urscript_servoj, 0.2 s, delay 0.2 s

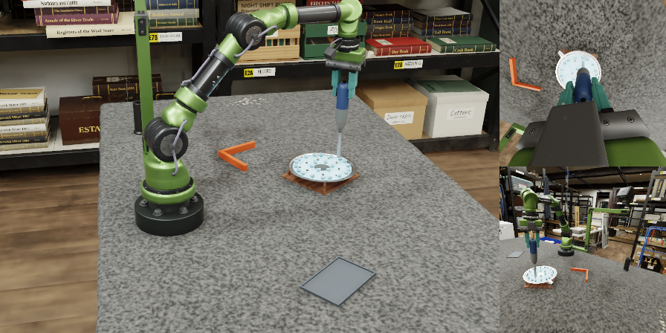R joints -12 36 11 57 -36 102 -63, 499 168 1006, 3 5 -100, 79 -61 0, 34. Camera -90 -1337 1534, 19 88 -43, 98 -21 1
servoj([-0.2129, 0.6342, 0.1882, 0.9889, -0.6327, 1.7801, -1.0956])
rq_move(164)

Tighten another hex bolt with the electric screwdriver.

servoj([-0.2090, 0.6248, 0.1891, 1.0054, -0.6280, 1.7695, -1.0929])
rq_move(255)
